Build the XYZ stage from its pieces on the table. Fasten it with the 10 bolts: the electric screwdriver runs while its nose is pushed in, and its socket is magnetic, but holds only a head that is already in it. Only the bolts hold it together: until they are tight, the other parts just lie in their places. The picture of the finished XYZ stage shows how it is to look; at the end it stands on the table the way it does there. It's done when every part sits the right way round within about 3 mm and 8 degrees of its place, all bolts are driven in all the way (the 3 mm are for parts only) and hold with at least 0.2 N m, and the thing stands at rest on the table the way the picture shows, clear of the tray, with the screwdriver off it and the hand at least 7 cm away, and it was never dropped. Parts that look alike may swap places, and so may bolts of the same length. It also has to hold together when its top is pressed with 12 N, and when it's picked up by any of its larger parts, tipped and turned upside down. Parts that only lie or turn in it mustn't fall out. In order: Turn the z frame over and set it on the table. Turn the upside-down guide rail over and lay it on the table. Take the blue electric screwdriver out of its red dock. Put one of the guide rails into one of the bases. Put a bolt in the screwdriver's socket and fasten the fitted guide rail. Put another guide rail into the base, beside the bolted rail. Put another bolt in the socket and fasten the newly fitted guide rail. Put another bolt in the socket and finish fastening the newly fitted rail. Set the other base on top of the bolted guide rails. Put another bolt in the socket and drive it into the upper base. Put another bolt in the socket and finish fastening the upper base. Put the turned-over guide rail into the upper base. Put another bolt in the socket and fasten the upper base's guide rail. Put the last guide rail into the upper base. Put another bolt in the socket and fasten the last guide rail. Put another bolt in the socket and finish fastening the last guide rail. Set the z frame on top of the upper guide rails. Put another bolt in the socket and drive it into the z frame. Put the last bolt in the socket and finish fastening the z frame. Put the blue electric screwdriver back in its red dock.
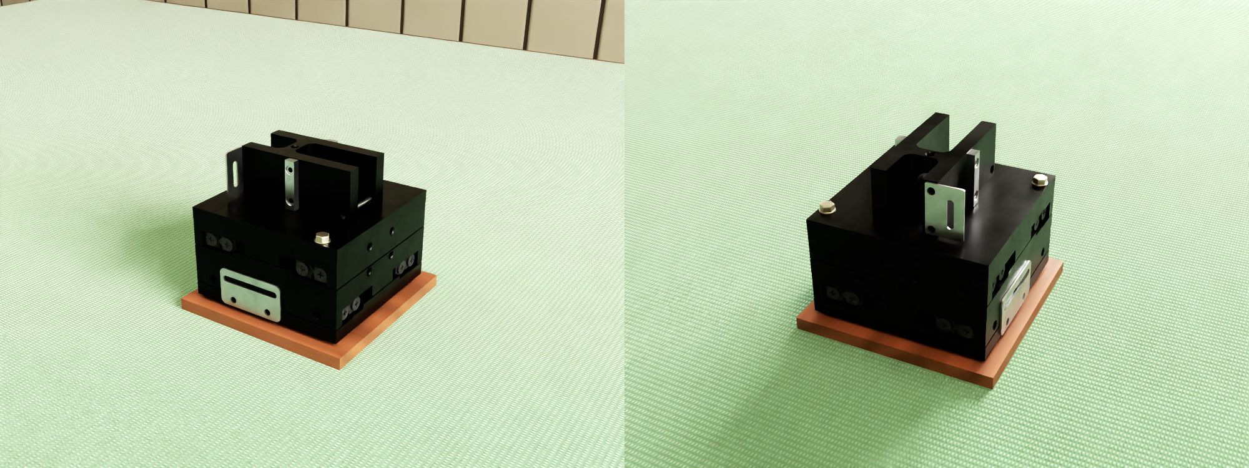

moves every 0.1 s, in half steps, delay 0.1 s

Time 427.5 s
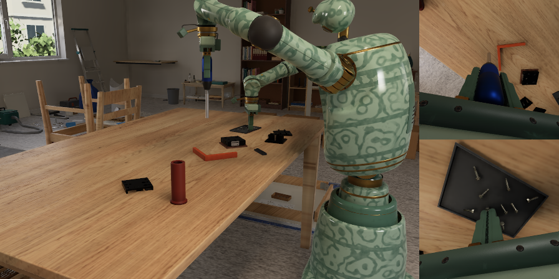C514 R549606713500600500494500600002e614526735 L496529577499600499495501600034e537494520

hold
hold
hold
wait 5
R500498500 L503498508502500499500
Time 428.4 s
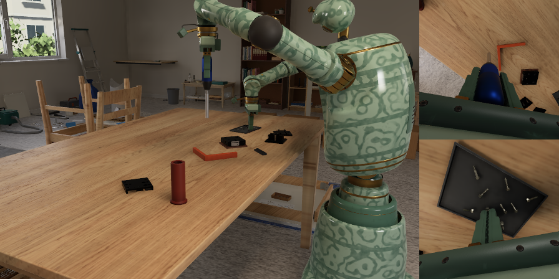C514 R549606713500600500494500600002e614526735 L496529577499600499495501600034e537494520

R500494500 L506500517503500497500
R499482498 L509506533506500492500
R501470497 L512510551509500488500
R497458486498496505500 L516514571512500485500
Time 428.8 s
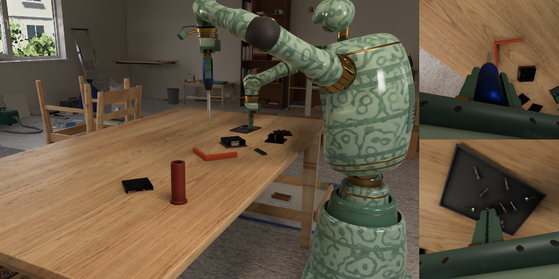C514 R549603713500600500494500600002e614525735 L497530582503600502495498600034e535495522

R494450470493490509500 L522516586516500484500
R486448448485484518500 L524518593517500481500
R480454426482478527500 L524522593518498479500
R476460409478472535500 L525522595518498479500
